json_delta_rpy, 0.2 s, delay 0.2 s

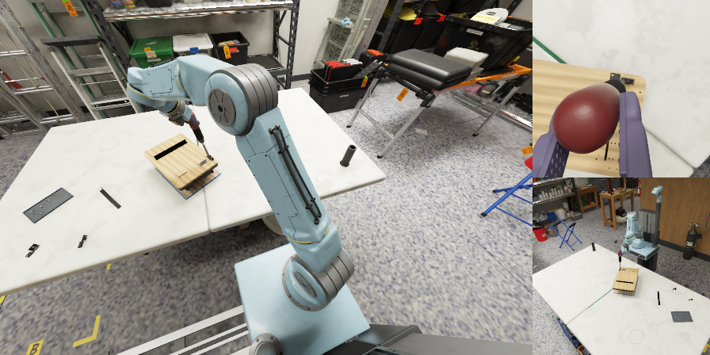R 623 212 293, 34 -40 -85, -66 -74 8, 34. Base. Camera 11 159 673, 59 -21 -78, -34 -94 0

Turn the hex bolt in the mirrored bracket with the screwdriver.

{"arm": {"grip": 0.35}}
